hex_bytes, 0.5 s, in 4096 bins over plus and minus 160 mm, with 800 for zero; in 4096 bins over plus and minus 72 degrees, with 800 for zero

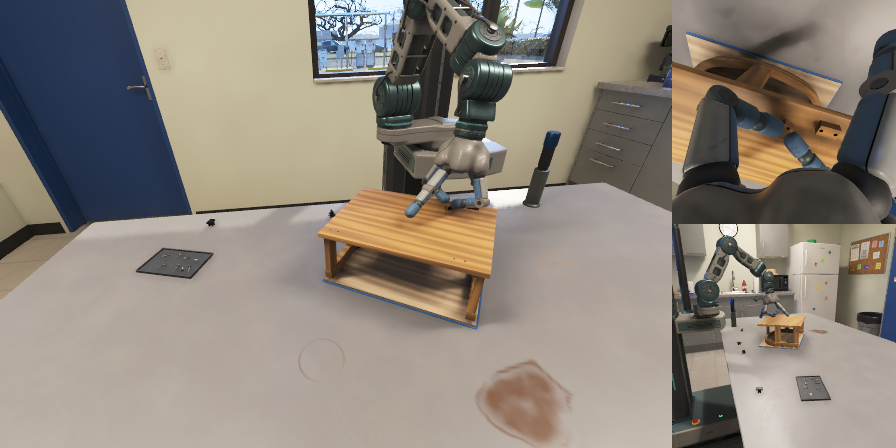R 234 323 592, -15 98 -10, 56 -1 -83, 8, tips 0 -13 127, 124 0 138, 0 13 127, -124 0 139. Base. Camera 448, -2 51 86, 100 4 0

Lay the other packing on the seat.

800800800800800800F8380081580679E8008478007E97FE82D80081E800800800
